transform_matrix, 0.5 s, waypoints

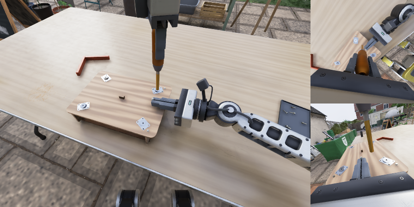R 394 -2 86, 31 94 -12, 95 -31 -1, 2. L 424 -7 252, 1 0 -100, -99 -17 -1, 30. Base. Head 0 52. Camera 115 0 436, 62 0 -79, 0 -100 0
right matrix: 0.044 0.951 0.307 0.394 0.114 -0.310 0.944 -0.002 0.992 -0.006 -0.122 0.086; gripper: 0.002
left matrix: 0.171 -0.985 0.008 0.424 -0.985 -0.171 -0.003 -0.007 0.004 -0.007 -1.000 0.252; gripper: 0.030
base: 0.000 0.000 0.000
head: 0.000 0.907

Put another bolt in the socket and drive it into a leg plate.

right matrix: 0.042 0.951 0.308 0.394 0.114 -0.311 0.944 -0.001 0.993 -0.004 -0.122 0.086; gripper: 0.000
left matrix: 0.172 -0.985 0.002 0.397 -0.985 -0.172 -0.001 0.007 0.001 -0.002 -1.000 0.249; gripper: 0.000
head: -0.002 0.907
